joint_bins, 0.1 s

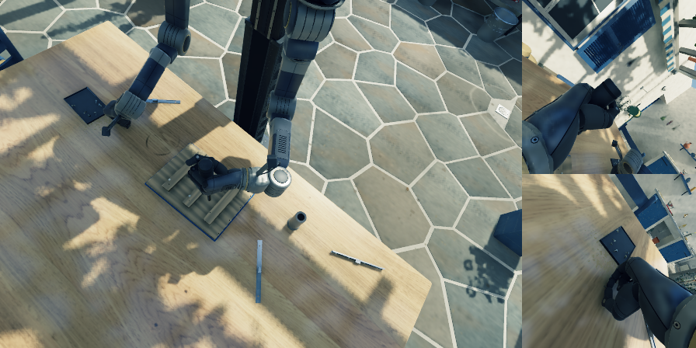R joints -6 18 -16 65 -30 -96 99, 443 -212 -3, -12 -3 -99, 18 -98 0, 0, tips 18 39 106, 19 52 108, 7 44 65, -10 42 58, -21 41 53. L joints 42 9 -8 86 99 -81 0, 476 200 308, 8 -99 7, -99 -9 -13, 0, tips 36 -63 103, 20 -36 70, 5 -34 70, -9 -30 66, -21 -29 64. Torso joints 659. Base. Camera 665 458 907, -42 -15 -89, -63 76 17

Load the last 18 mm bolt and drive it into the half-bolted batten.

128 128 128 128 128 128 128 0 128 126 128 128 130 128 128 128 128 128 128 128 128 128 128 128 128 128 128 128 128 128 0 128 128 128 128 128 128 128 128 128 128 128 128 128 128 128 128 128 128 128
